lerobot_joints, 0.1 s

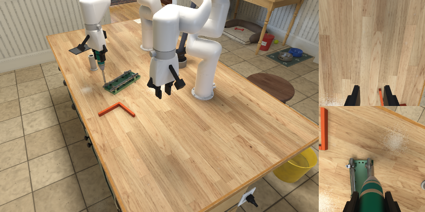R joints 21 23 20 91 -7 68 19, 522 16 213, -2 0 -100, 38 -93 -1, 37. L joints -32 -15 7 125 2 69 67, 423 501 269, 0 0 -100, 100 7 0, 34. Camera 769 1074 771, -38 -65 -66, -87 50 0
{"right_j1.pos": 20.5, "right_j2.pos": 22.9, "right_j3.pos": 19.5, "right_j4.pos": 90.7, "right_j5.pos": -7.2, "right_j6.pos": 68.3, "right_j7.pos": 19.3, "right_grip.pos": 41, "left_j1.pos": -32.5, "left_j2.pos": -14.9, "left_j3.pos": 6.6, "left_j4.pos": 125.5, "left_j5.pos": 1.9, "left_j6.pos": 69.2, "left_j7.pos": 67.3, "left_grip.pos": 39}

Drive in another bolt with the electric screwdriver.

{"right_j1.pos": 20.5, "right_j2.pos": 22.8, "right_j3.pos": 19.5, "right_j4.pos": 91.0, "right_j5.pos": -7.1, "right_j6.pos": 68.1, "right_j7.pos": 19.3, "right_grip.pos": 0, "left_j1.pos": -32.5, "left_j2.pos": -14.9, "left_j3.pos": 6.6, "left_j4.pos": 125.5, "left_j5.pos": 1.9, "left_j6.pos": 69.2, "left_j7.pos": 67.3, "left_grip.pos": 39}
